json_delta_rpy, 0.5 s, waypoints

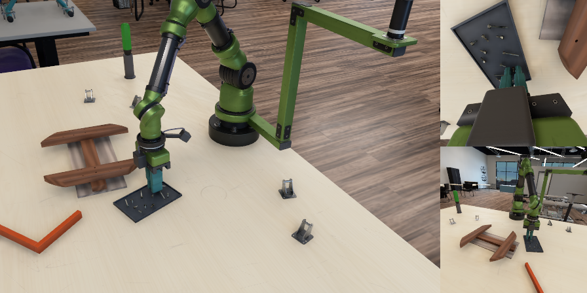R 341 174 21, -1 0 -100, 14 -99 0, 10. Camera 602 977 674, -42 -74 -54, -88 47 3

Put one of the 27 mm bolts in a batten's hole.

{"arm": {"position": {"x": 8.8, "y": -0.5, "z": 45.9}, "rotation": {"roll": 0.3, "pitch": -0.1, "yaw": -0.1}}}
